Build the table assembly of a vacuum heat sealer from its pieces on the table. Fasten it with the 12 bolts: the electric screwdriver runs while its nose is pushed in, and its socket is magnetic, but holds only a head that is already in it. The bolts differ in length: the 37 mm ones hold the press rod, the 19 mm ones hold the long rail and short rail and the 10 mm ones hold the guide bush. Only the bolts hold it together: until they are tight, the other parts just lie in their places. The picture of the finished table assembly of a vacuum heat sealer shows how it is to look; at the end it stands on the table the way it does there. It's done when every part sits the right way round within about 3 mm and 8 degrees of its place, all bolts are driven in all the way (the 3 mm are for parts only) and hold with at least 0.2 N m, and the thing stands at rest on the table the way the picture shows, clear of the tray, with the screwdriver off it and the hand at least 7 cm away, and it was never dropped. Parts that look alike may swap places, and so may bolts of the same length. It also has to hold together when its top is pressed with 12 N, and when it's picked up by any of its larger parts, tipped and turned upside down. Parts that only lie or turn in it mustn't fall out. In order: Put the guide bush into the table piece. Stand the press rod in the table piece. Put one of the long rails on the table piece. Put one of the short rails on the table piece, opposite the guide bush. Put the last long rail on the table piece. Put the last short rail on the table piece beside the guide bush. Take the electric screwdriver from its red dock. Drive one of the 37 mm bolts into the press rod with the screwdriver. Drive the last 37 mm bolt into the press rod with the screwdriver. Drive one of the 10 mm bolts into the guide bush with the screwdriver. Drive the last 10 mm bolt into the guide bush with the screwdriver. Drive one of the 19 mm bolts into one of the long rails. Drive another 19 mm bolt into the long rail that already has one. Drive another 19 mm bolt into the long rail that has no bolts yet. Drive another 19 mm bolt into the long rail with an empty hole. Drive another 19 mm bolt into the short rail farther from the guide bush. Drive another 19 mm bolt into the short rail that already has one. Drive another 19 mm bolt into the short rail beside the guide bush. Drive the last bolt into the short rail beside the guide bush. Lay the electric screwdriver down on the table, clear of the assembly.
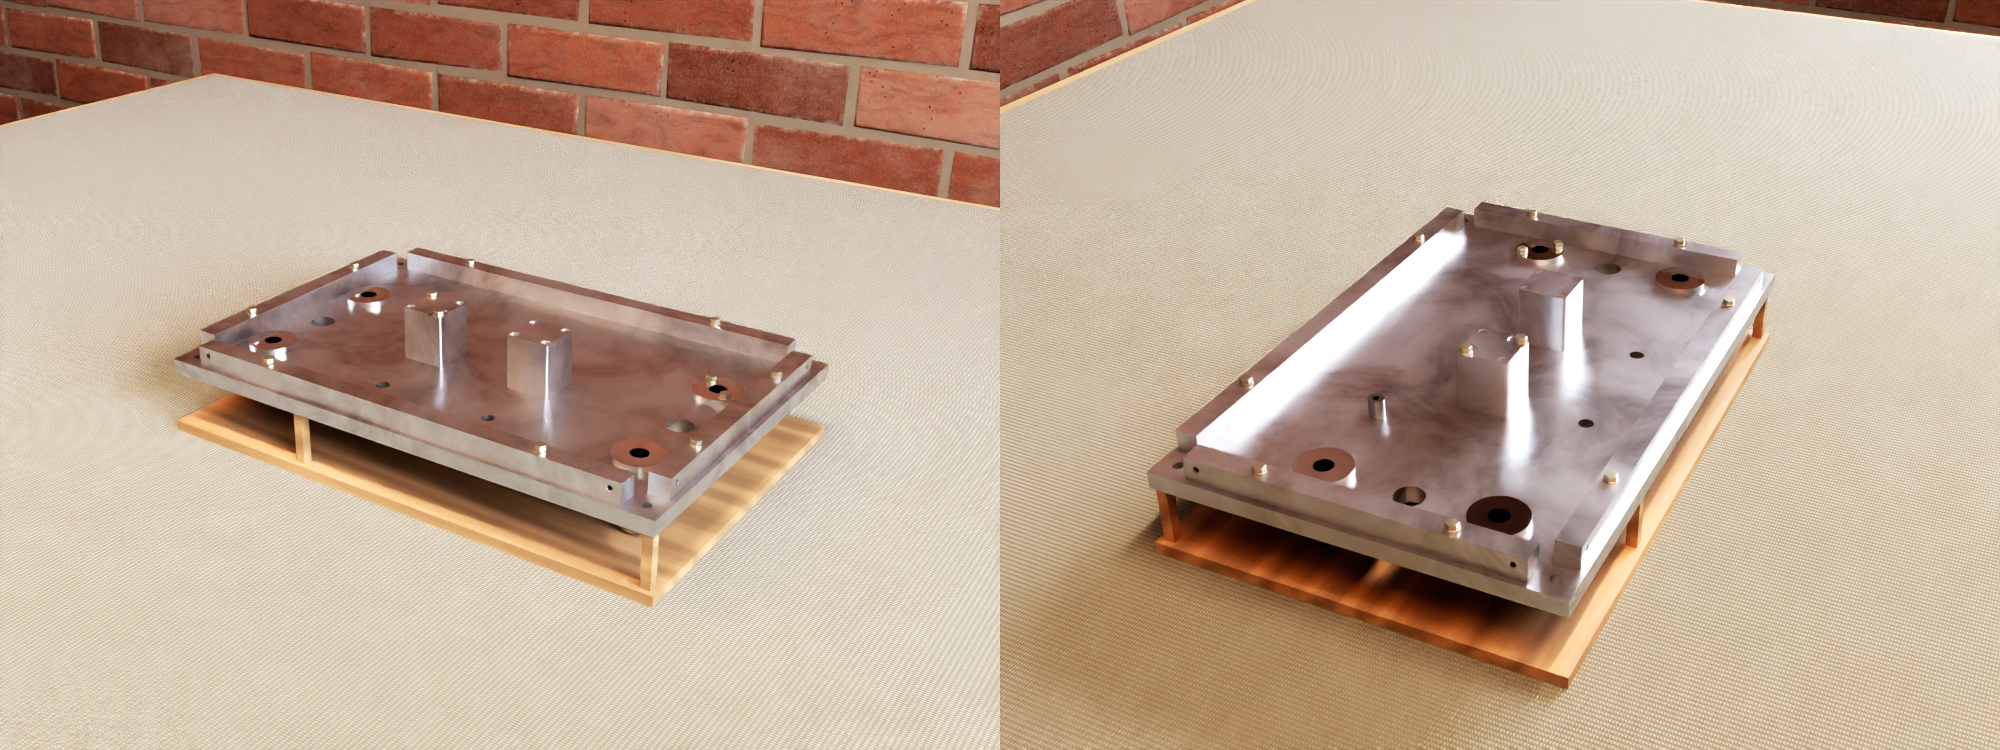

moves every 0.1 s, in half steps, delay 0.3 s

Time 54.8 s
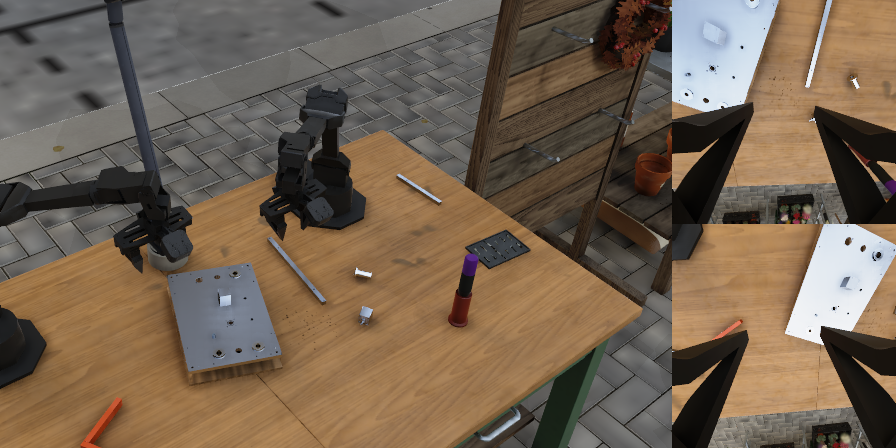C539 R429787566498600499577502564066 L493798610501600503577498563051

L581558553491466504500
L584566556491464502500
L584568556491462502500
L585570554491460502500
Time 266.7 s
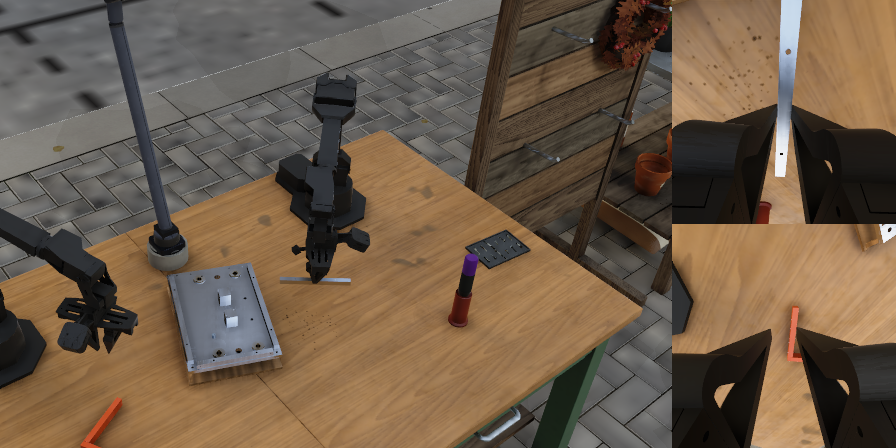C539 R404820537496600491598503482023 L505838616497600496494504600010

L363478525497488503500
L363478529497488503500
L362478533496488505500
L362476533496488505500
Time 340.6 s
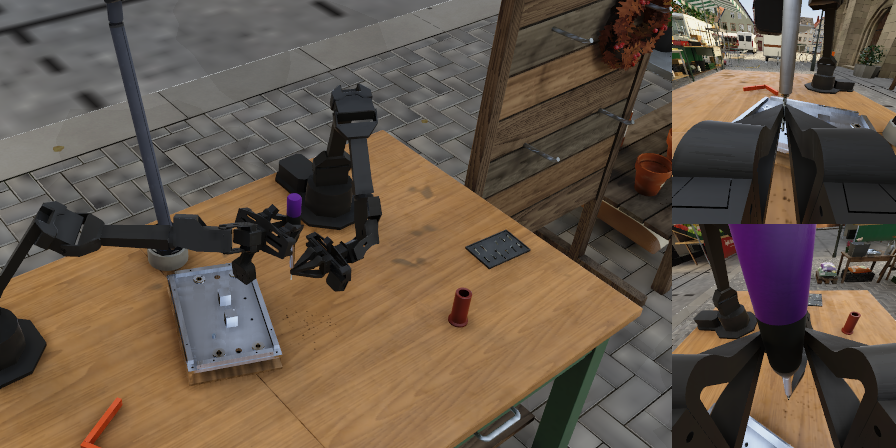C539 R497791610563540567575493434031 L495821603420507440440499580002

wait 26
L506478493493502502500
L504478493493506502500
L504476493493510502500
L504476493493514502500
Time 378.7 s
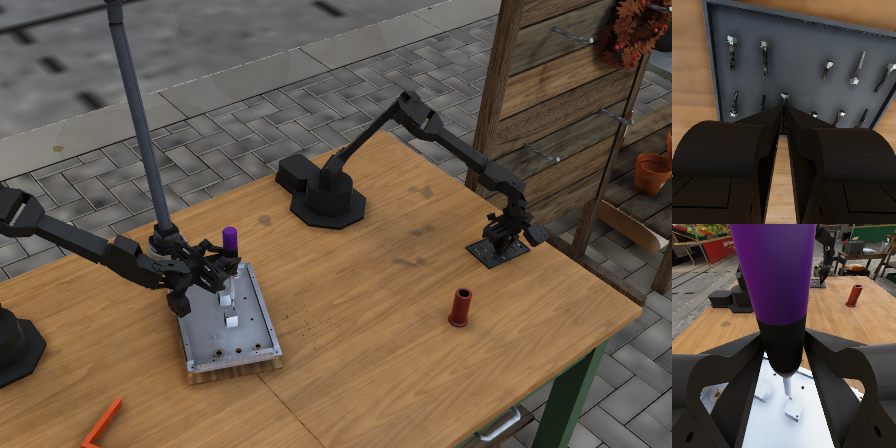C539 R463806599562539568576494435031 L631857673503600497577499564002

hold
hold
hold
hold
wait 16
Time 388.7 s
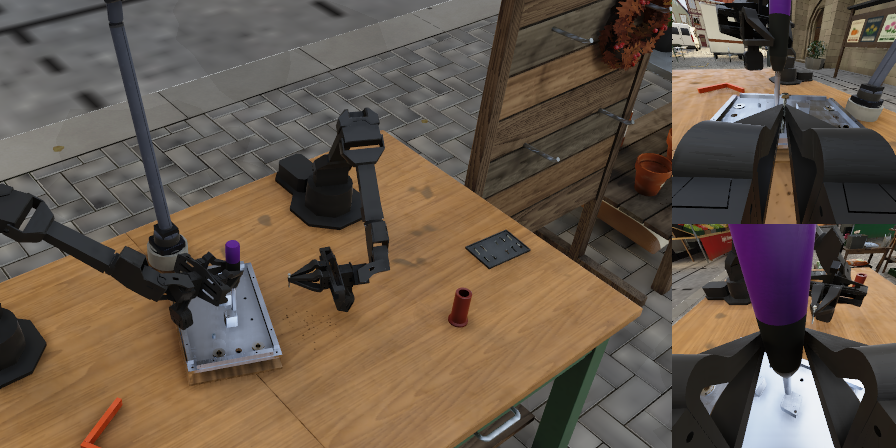C539 R464815599561540568576494436031 L493825602404507471471501596002

hold
hold
hold
hold
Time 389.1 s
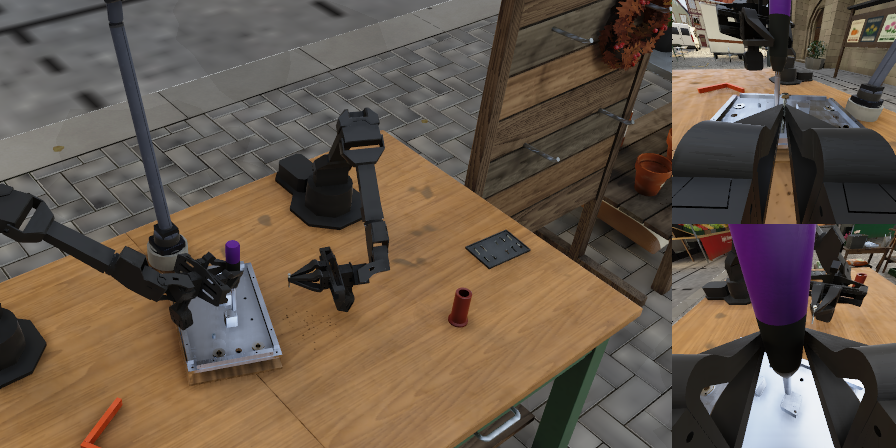C539 R464815599561540568576494436031 L493825602404507471471501596002

hold
hold
hold
hold
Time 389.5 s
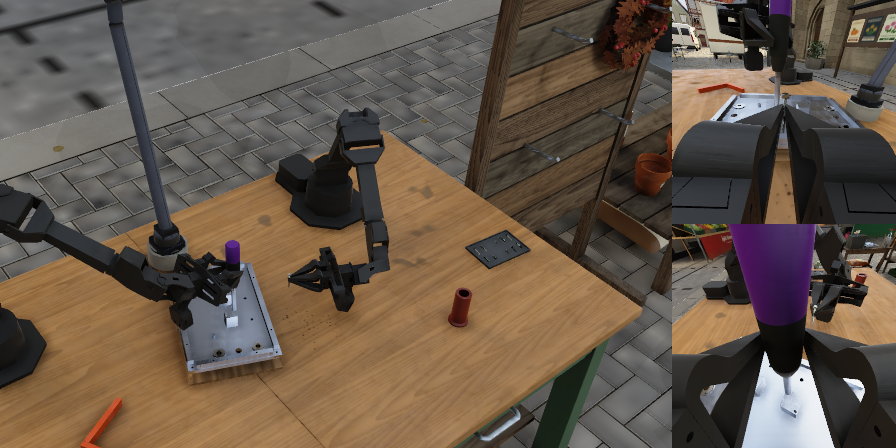C539 R464815599561540568576494436031 L493825602404507471471501596002

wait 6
R499500496500500500500
R504474495500500494500
R506456493500502492500
R505446495501502488500
R507440496
R507434496
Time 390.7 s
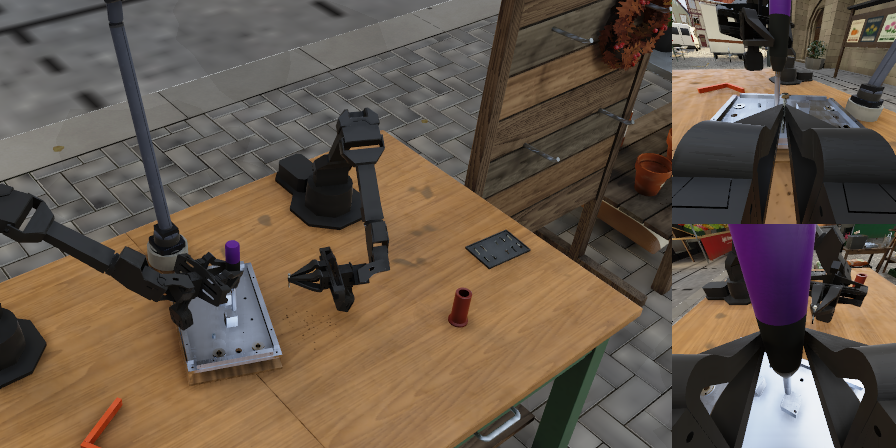C539 R464815599561540569576494436031 L493825602404507471471501596002

R507422496
R505408495
R505398495
R507398496500502485500
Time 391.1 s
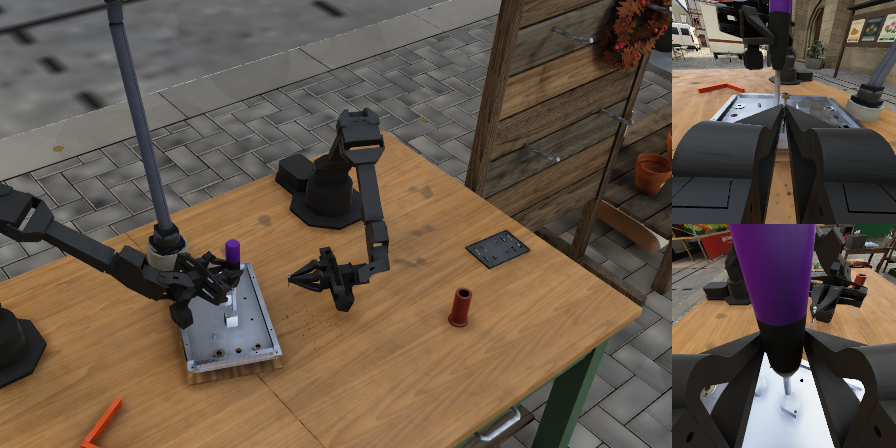C539 R464814599561540568576494436031 L493825602404507471471501596002

R507408496
hold
hold
hold
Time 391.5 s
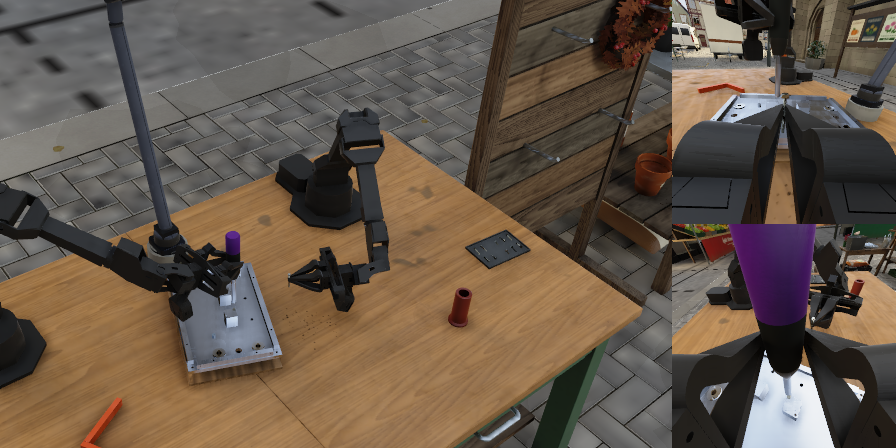C539 R464808599561540568576494435031 L493825602404507471471501596002

R502442499
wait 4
R502442499503502488500
hold
hold
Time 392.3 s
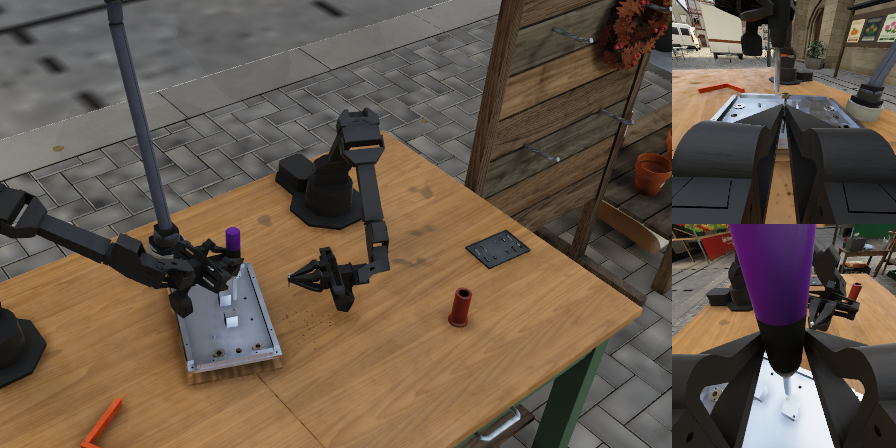C539 R465806599561541568576494435031 L493825602404507471471501596002

R502444499
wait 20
R508444502 L497482495496498501500
R521436508 L499480496496492501500
R539428515501500490500 L499478498494486500500
R562426525 L498476501494482498500
R580434534502498494500 L499470504490484497500
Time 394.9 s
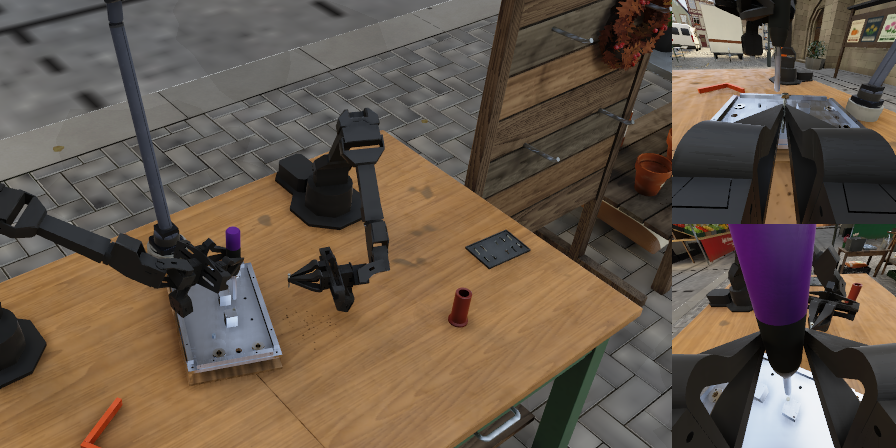C539 R465805598562540567575494434031 L493825601405507471471500596002

R593432540 L498468501492488500500
R599426542 L498470501492492500500
R597422541
R588422541
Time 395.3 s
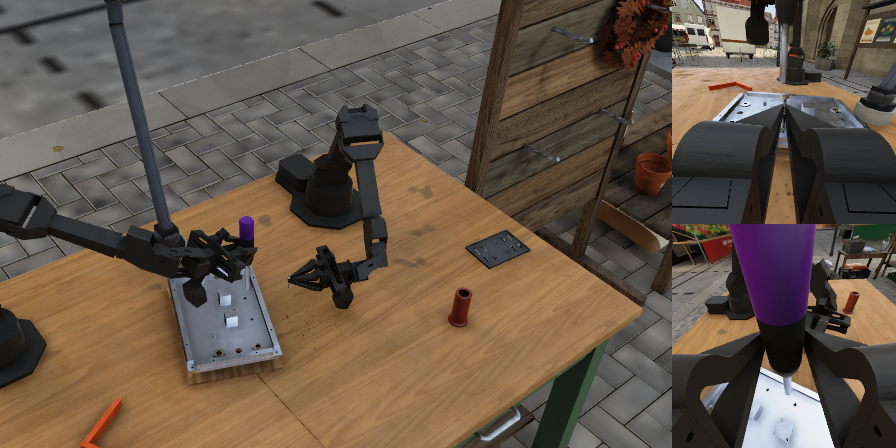C539 R474799601562540567575494434031 L493825602407507463463500593002

R575428535501500490500
R560436531
R543448524
R528458518
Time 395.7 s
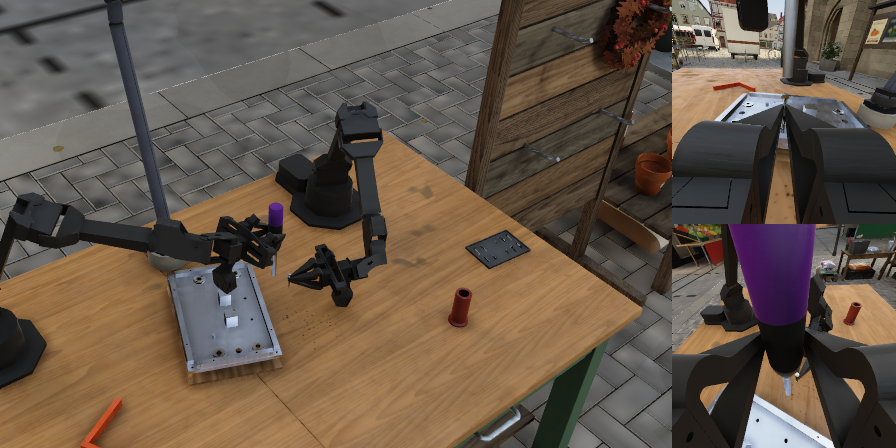C539 R489794607562540568575495434031 L494825602408507461461500592002

R515462512501498490500
R508464508
hold
hold
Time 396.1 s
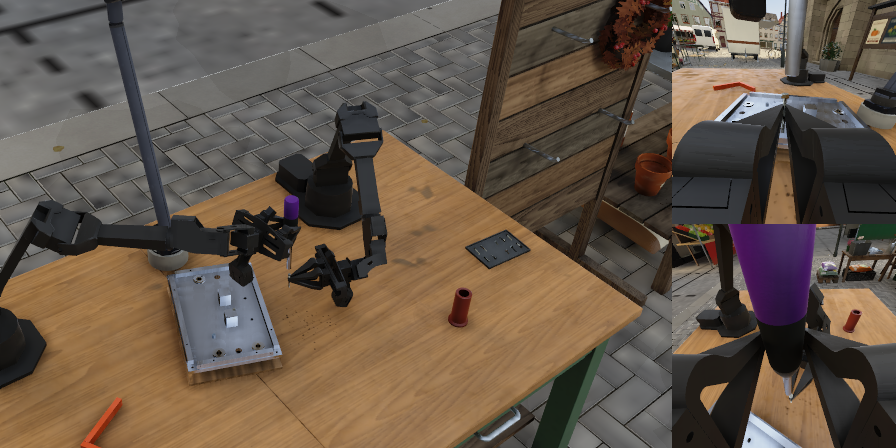C539 R495792610562540567575494434031 L494825602408507461461500592002

hold
hold
hold
hold
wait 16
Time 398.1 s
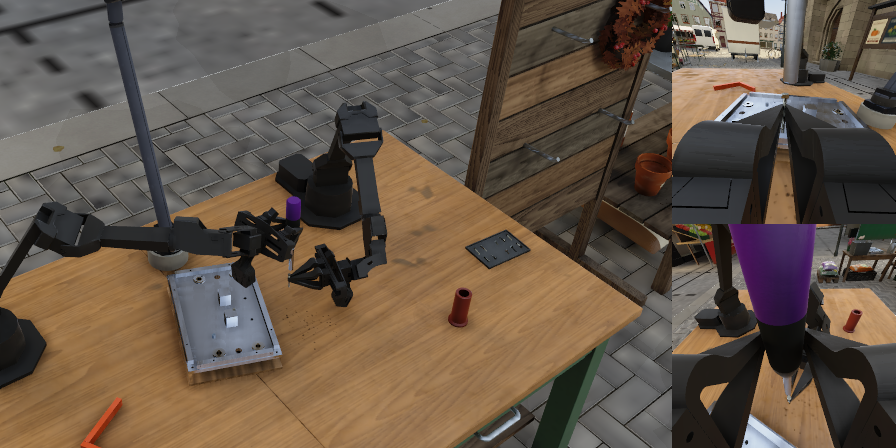C539 R496793610562541567575494435031 L493825602408507461461500592002

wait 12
L501470498
L505462495490500499500
L507458496
L508458500492500500500
L508460502494500500500
L508462502
L508462500
L506462500
L505462497492498500500
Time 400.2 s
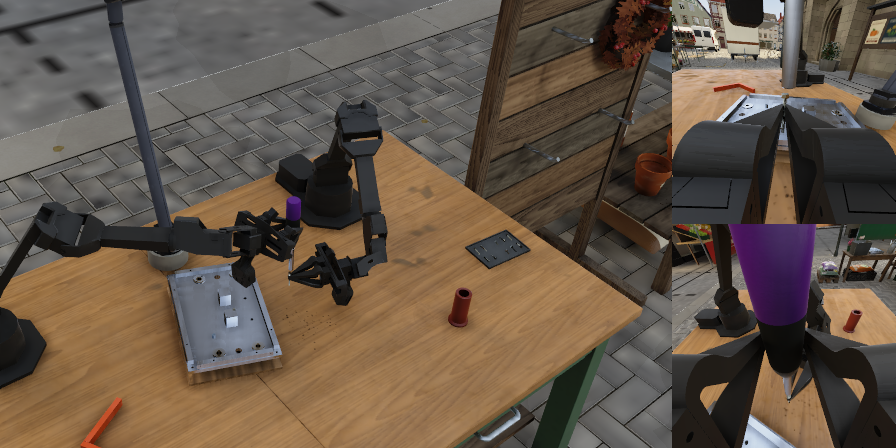C539 R496793610562541567575494435031 L494824602408507461461500592002

L504464499490498499500
L504468501
L504468501490500499500
L504468501
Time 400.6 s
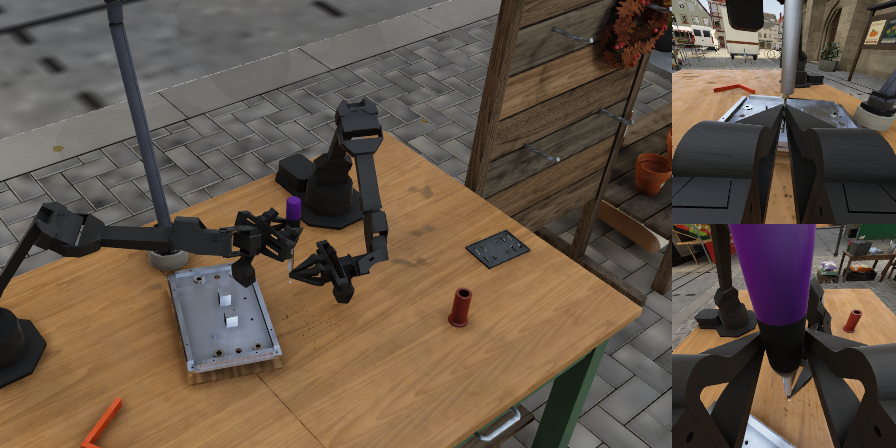C539 R496793610562541567575494435031 L494822602408507461461500592002

hold
L504466499
L502460494489498501500
L500458492
L500456492
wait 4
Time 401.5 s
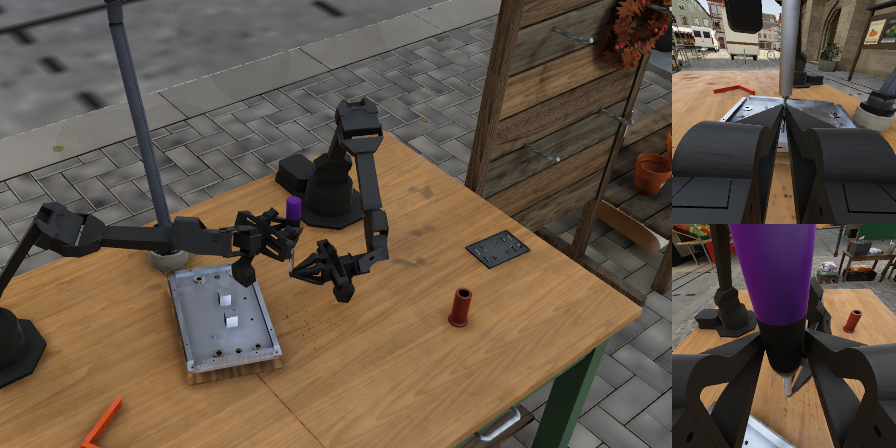C539 R496793610562540567575493435031 L494822603408507461461500592002

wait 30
L500460494489500501500
L502468492491504502500
L503478490493508502500
L503482490496512501500
L502482492496512501500
L504476495494504500500
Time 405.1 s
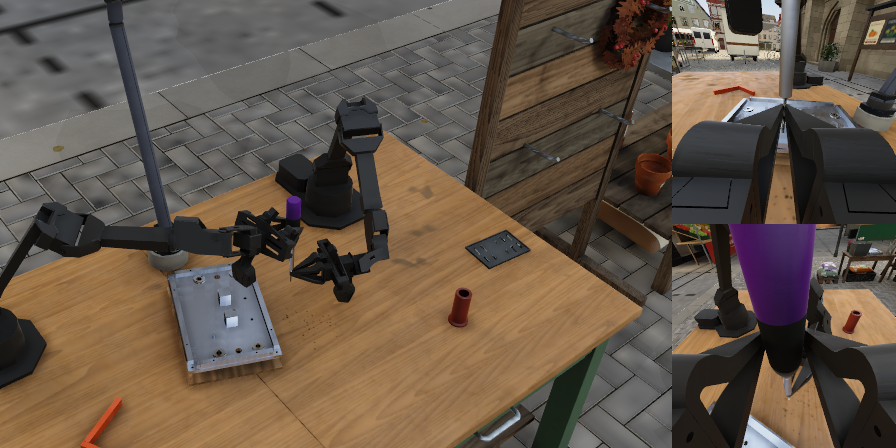C539 R496792610562540567575493435031 L494821603408506462462501593002

L502470499492496500500
L500470500492488500500
L498472501492484500500
L496472501492482500500
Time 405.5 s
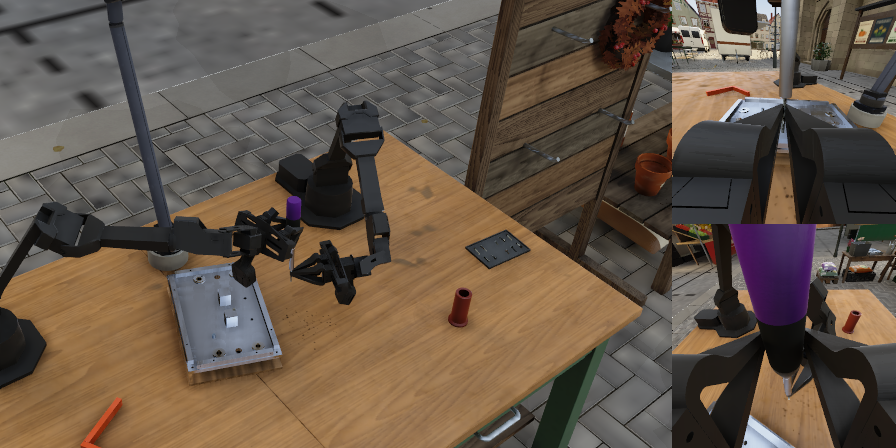C539 R496792610562540567575493434031 L494821602406506467467501594002

R498460508 L496472499492482500500
L496472499492482500500
L496472499492484500500
hold
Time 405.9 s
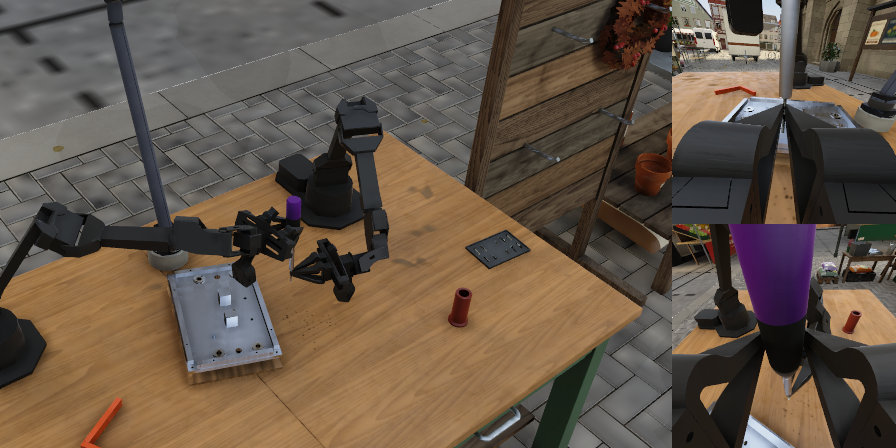C539 R496792610562540567575493435031 L495821603409506460460501591002

hold
L496472499492496500500
hold
hold
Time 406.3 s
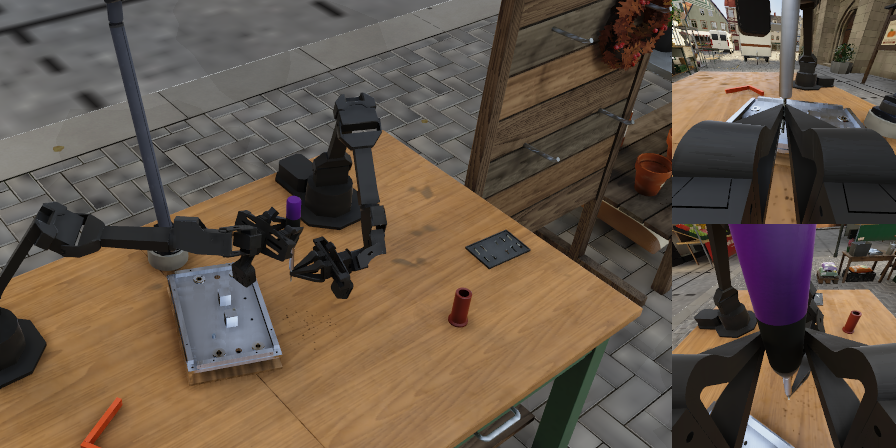C539 R496792610562540567575493435031 L495821603412506453453501588002

hold
hold
hold
hold
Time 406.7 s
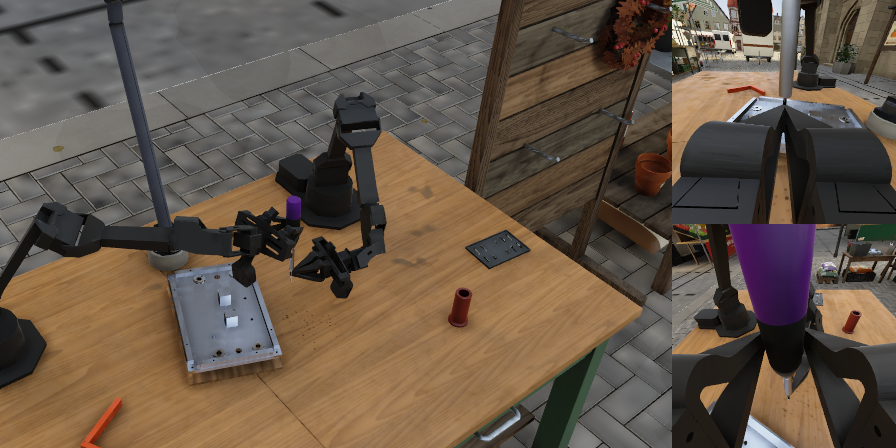C539 R496792610562540567575493435031 L495821603413506452452501587000

hold
hold
hold
hold
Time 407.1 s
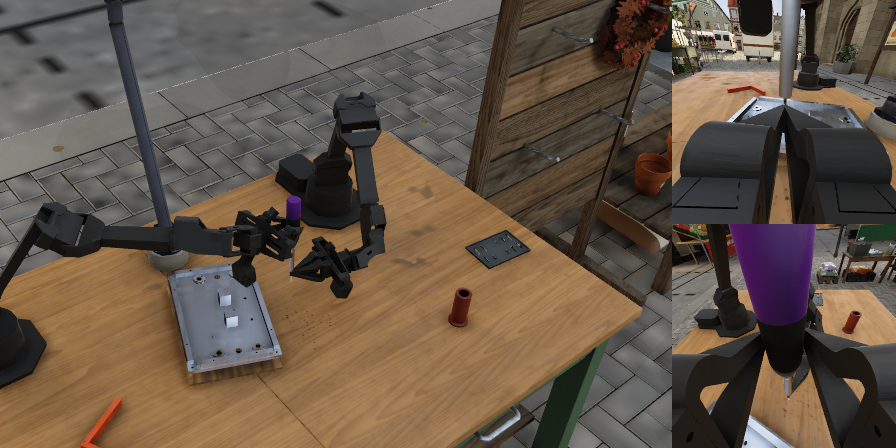C539 R496792610562540567575493435031 L495821603413506452451501587000

hold
hold
hold
hold
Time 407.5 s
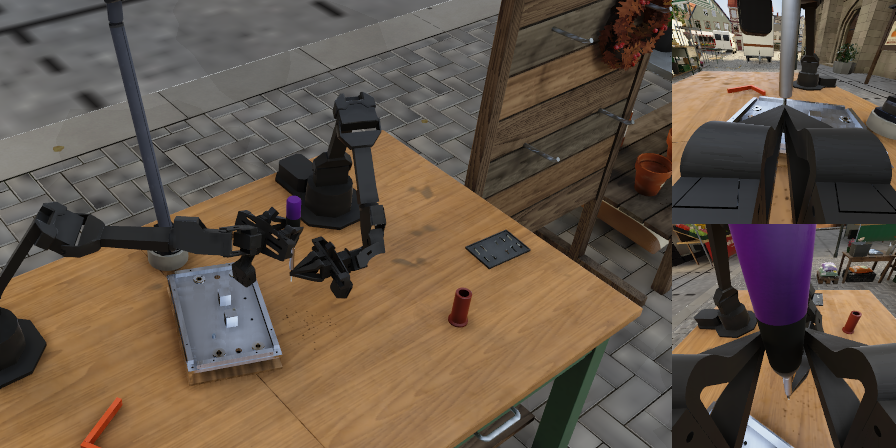C539 R496792610562540567575493435031 L495821603413506452451501587000

hold
hold
hold
hold
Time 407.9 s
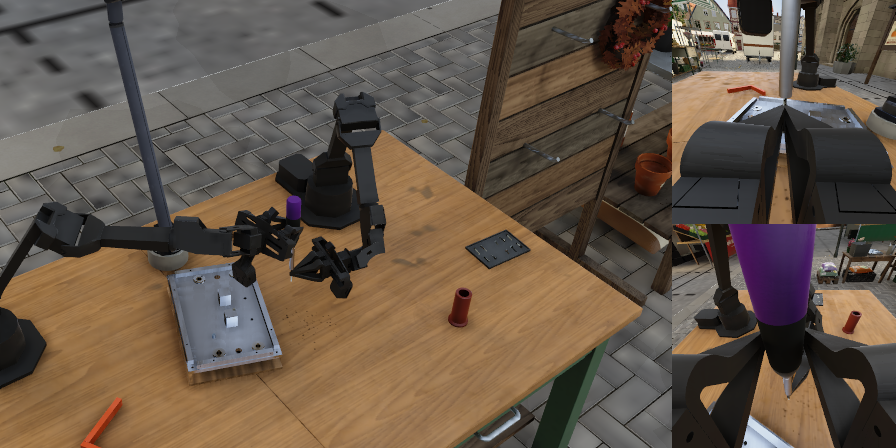C539 R496792610562540567575493435031 L494821603413506452451501587000

hold
hold
hold
hold
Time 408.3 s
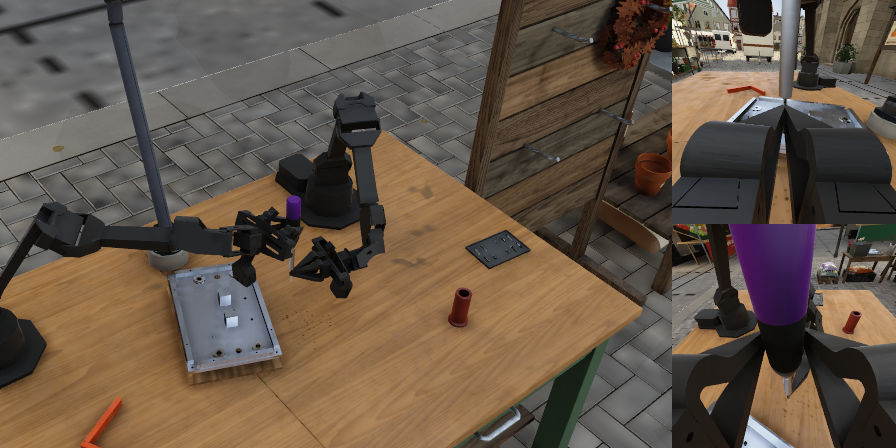C539 R496792610562540567575493435031 L494821603413506452452501587000

hold
hold
hold
hold
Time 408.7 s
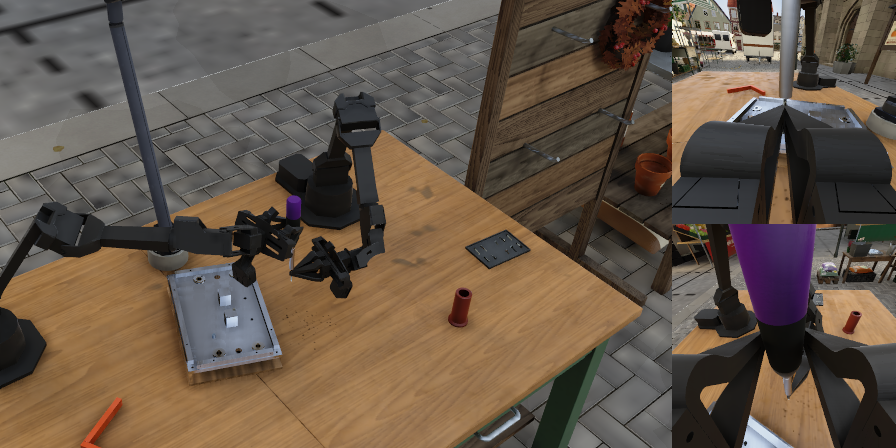C539 R496792610562540567575493435031 L494821603413506452452501587000

hold
hold
hold
hold
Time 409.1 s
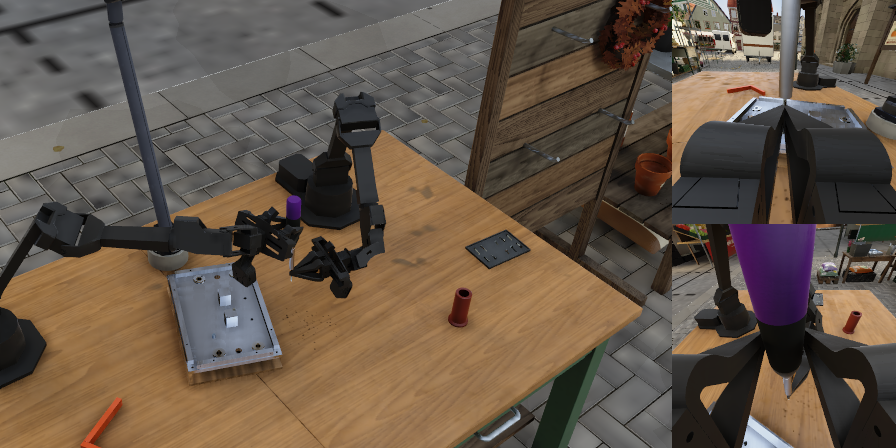C539 R496792610562540567575493435031 L494821603413506452452501587000

hold
hold
hold
hold
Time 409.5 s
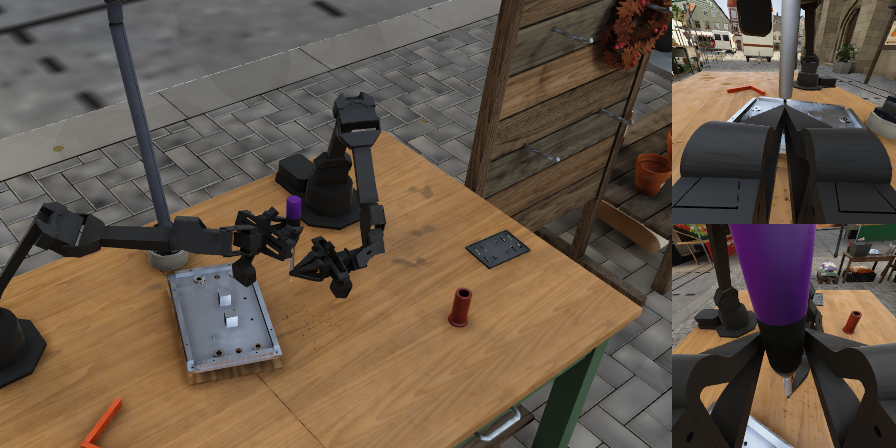C539 R496792610562540567575493435031 L494821603413506452452501588000

hold
hold
hold
hold
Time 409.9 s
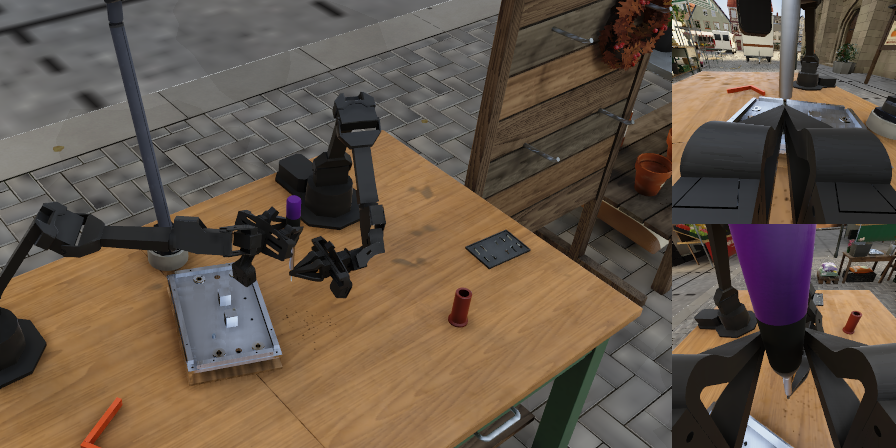C539 R496792610562540567575493435031 L494821603413506452452501588000

hold
hold
hold
hold
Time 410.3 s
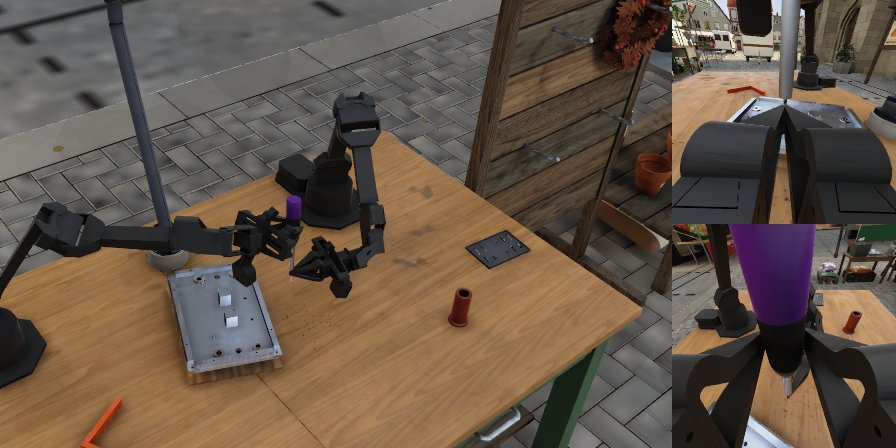C539 R496792610562540567575493435031 L494821603413506452452501588000

hold
hold
hold
hold
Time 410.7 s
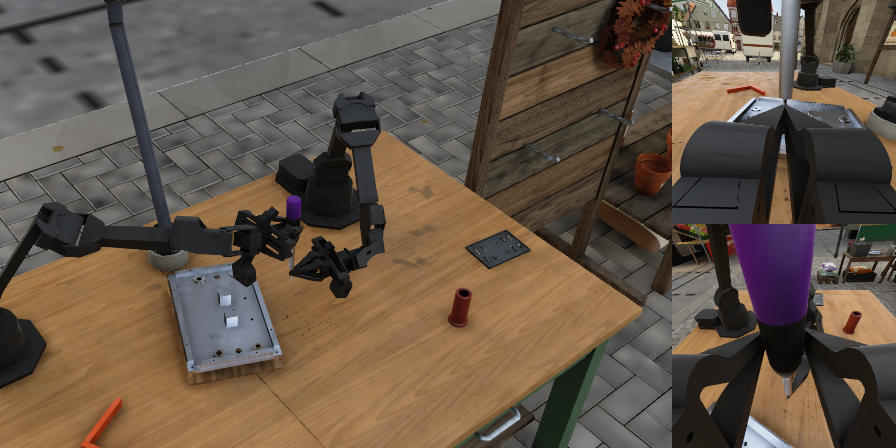C539 R496792610562540567575493435031 L494821603413506452452501588000

hold
hold
hold
hold
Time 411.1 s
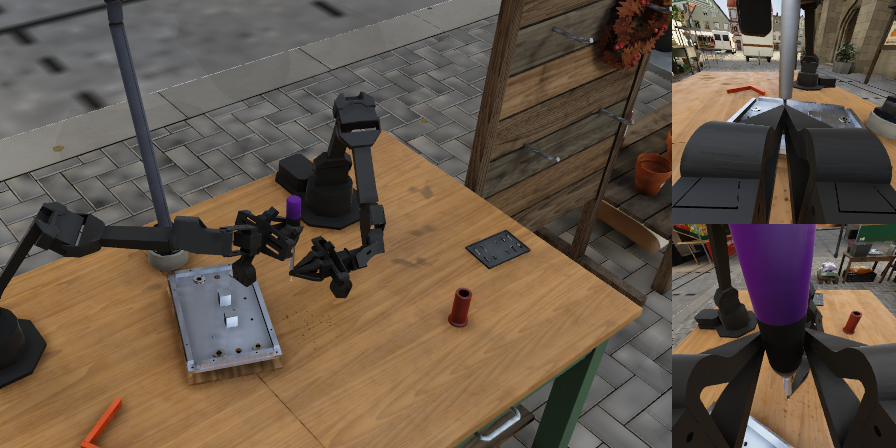C539 R496792610562540567575493435031 L494821603413506452452501588000

hold
hold
hold
hold
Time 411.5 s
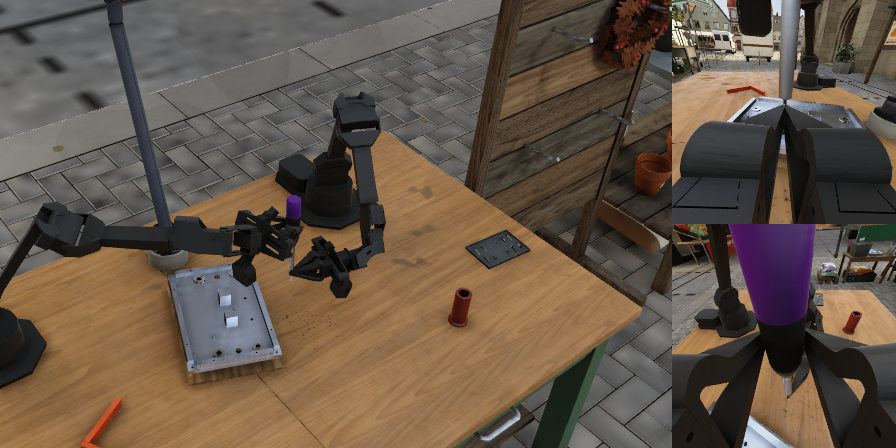C539 R496792610562540567575493435031 L494821603413506452452501588000

hold
hold
hold
hold
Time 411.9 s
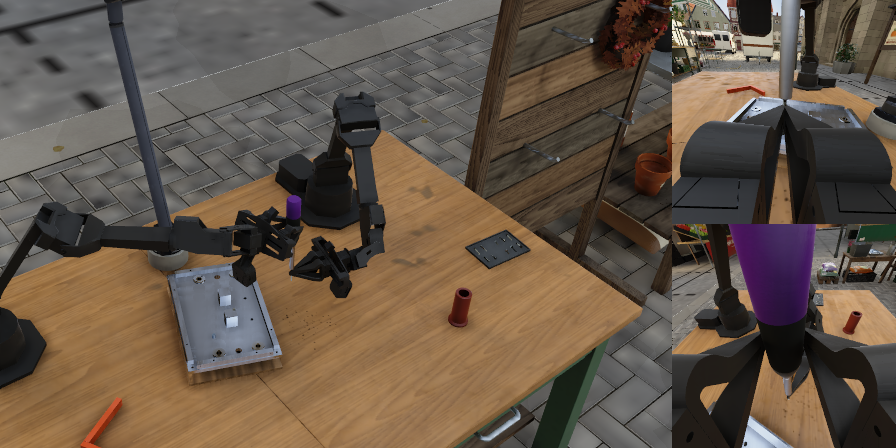C539 R496792610562540567575493435031 L494821603413506452452501588000

hold
hold
hold
hold
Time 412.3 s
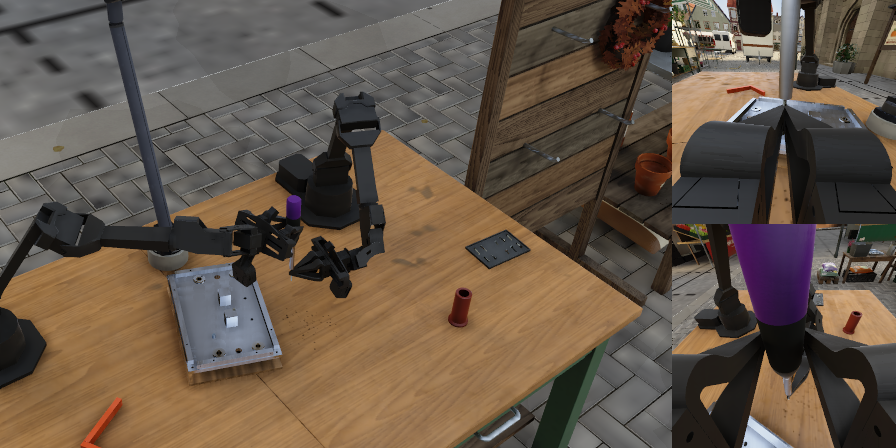C539 R496792610562540567575493435031 L494821603413506452452501588000

hold
hold
hold
hold
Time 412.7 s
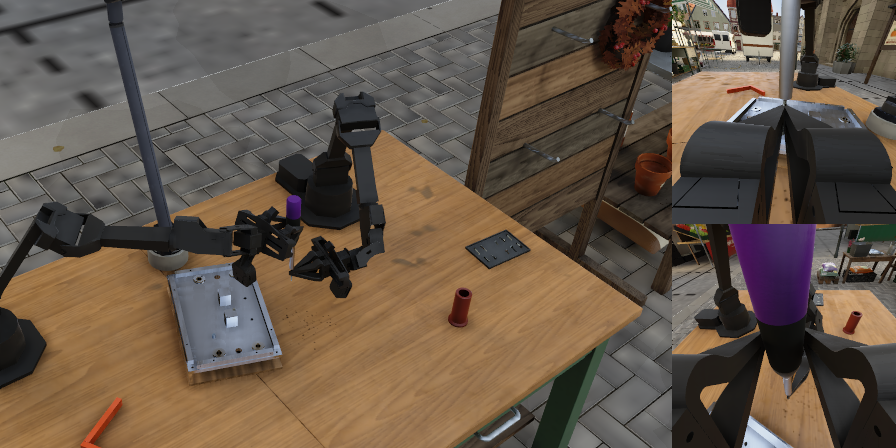C539 R496792610562540567576493435031 L494821603413506452452501588000

hold
hold
hold
hold
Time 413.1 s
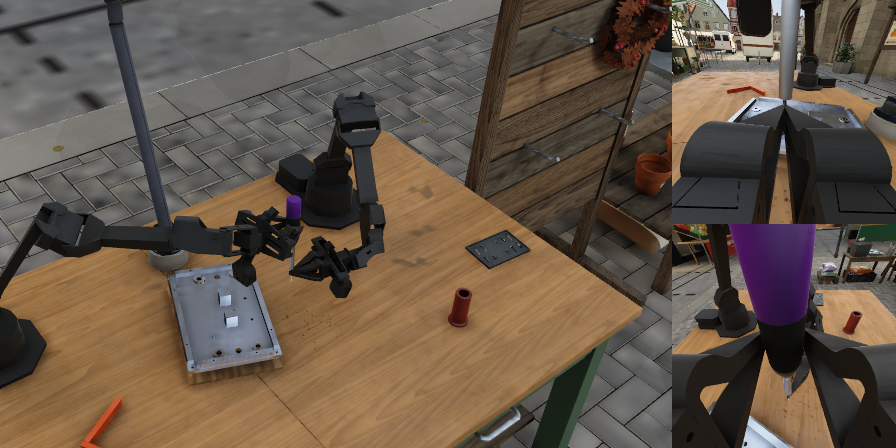C539 R496792610562540567576493435031 L494821603413506452452501588000

hold
hold
hold
hold
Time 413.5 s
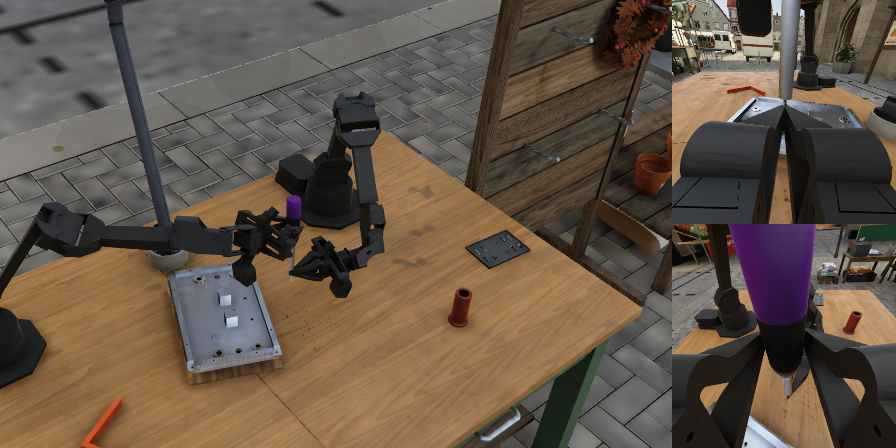C539 R496792610562540567576493435031 L494821603413506452452501588000

hold
hold
hold
hold
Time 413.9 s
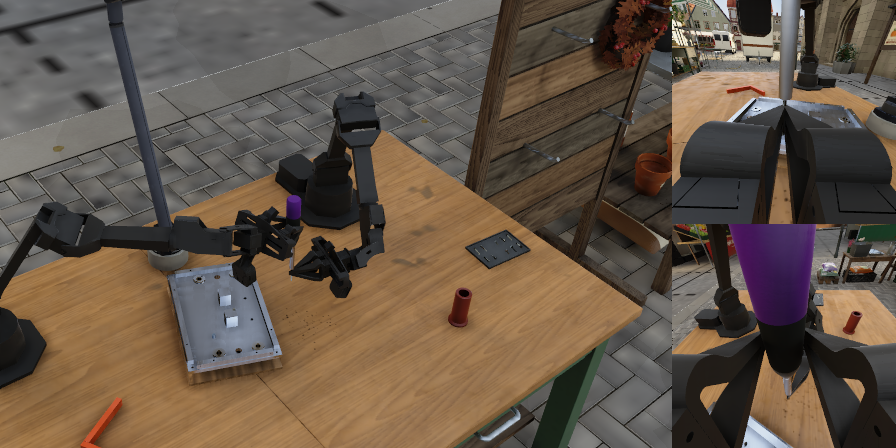C539 R496792610562540567576493435031 L494821603413506452452501588000

hold
hold
hold
hold
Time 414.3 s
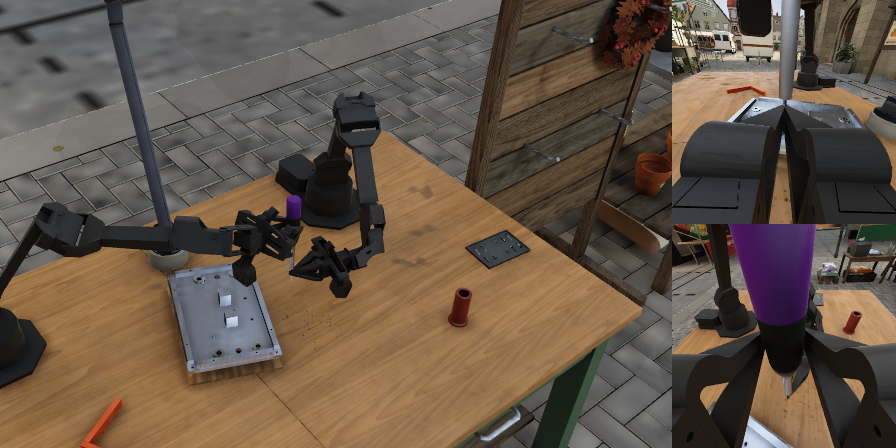C539 R496792610562540567576493435031 L494821603413506452452501588000

hold
hold
L501472498494500500514
L501472498494500500512
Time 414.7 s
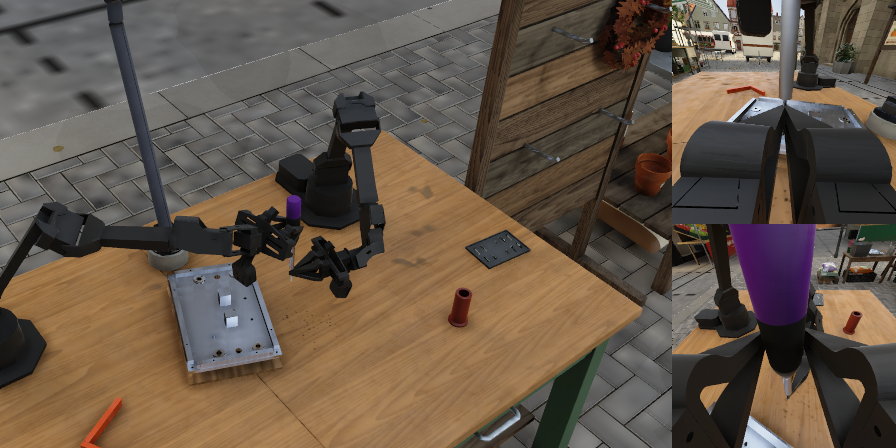C539 R496792610562540567576493435031 L494821603413506452452501588000

hold
hold
hold
hold
